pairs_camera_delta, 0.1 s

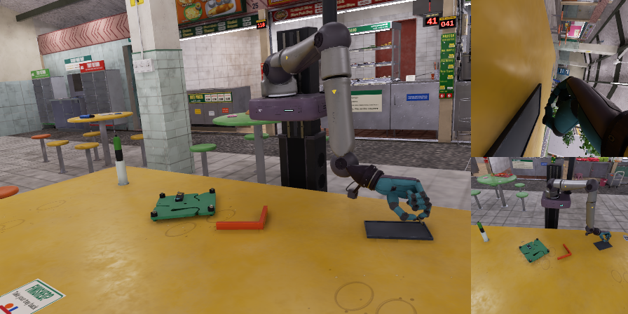R 459 156 914, 22 72 -66, 97 -19 11, 0, tips 17 34 106, 19 56 108, 6 43 70, -10 40 63, -21 39 57. Base. Camera 421, -8 -97 -22

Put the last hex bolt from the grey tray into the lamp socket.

position x=-21 y=-15 z=+8 rotation rx=+1.4 ry=-0.8 rz=+2.9 grip=-1 thumb thumb_x=+0 thumb_y=+1 thumb_z=+0 index index_x=+0 index_y=-1 index_z=-1 middle middle_x=+0 middle_y=+0 middle_z=+0 ring ring_x=+0 ring_y=+0 ring_z=+0 little little_x=+0 little_y=+0 little_z=+0 | base forward=+0 left=+0 turn_left=+0.0
